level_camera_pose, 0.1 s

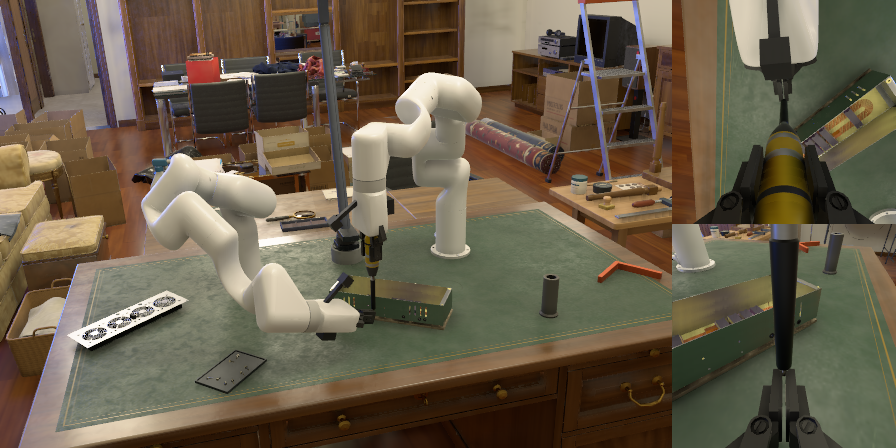R 32 784 1408, 82 31 47, 50 0 -87, 2. L 54 609 1420, 0 100 0, -42 0 91, 33. Camera 856, -2 36 93, 100 5 0
R508696602582531547550500413002 L514652605500600500458500591033

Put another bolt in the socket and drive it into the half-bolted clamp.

L514652605500600500458500591000
